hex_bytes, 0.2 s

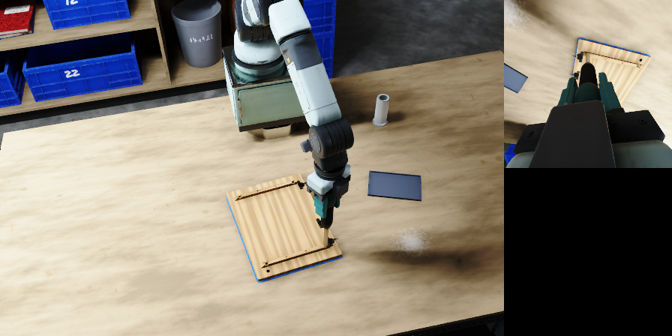R 118 992 838, 0 100 0, -75 1 -66, 35. Camera 1173, -5 71 70, 100 6 0

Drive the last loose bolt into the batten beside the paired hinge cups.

800800809800800800BAC
